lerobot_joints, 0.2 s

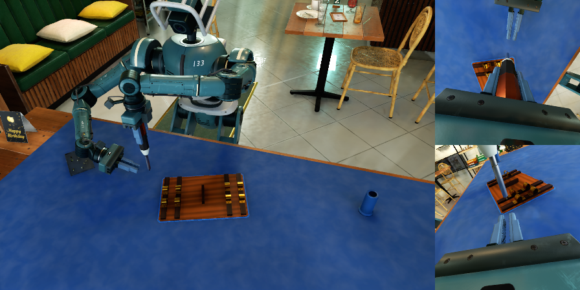R joints 59 45 -72 84 -38 57 -83, 483 -75 826, -8 94 -32, 100 6 -6, 9. L joints 109 8 -90 72 -74 98 -24, 483 -13 990, 0 -1 -100, -100 0 0, 30. Torso joints 277. Base. Camera 1201 518 1663, -72 -26 -64, -32 95 -3
{"right_j1.pos": 59.0, "right_j2.pos": 45.2, "right_j3.pos": -72.5, "right_j4.pos": 84.3, "right_j5.pos": -38.4, "right_j6.pos": 57.3, "right_j7.pos": -82.9, "right_grip.pos": 8, "left_j1.pos": 108.5, "left_j2.pos": 7.8, "left_j3.pos": -89.7, "left_j4.pos": 72.4, "left_j5.pos": -73.5, "left_j6.pos": 97.7, "left_j7.pos": -23.9, "left_grip.pos": 28, "t1.pos": 276.8, "forward.pos": 0.0, "left.pos": 0.0, "turn_left.pos": 0.0}

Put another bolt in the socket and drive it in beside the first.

{"right_j1.pos": 63.1, "right_j2.pos": 49.1, "right_j3.pos": -76.5, "right_j4.pos": 85.2, "right_j5.pos": -39.5, "right_j6.pos": 59.0, "right_j7.pos": -68.7, "right_grip.pos": 9, "left_j1.pos": 107.6, "left_j2.pos": 13.3, "left_j3.pos": -91.0, "left_j4.pos": 76.8, "left_j5.pos": -74.2, "left_j6.pos": 96.7, "left_j7.pos": -18.4, "left_grip.pos": 0, "t1.pos": 277.0, "forward.pos": 0.0, "left.pos": 0.0, "turn_left.pos": 0.0}
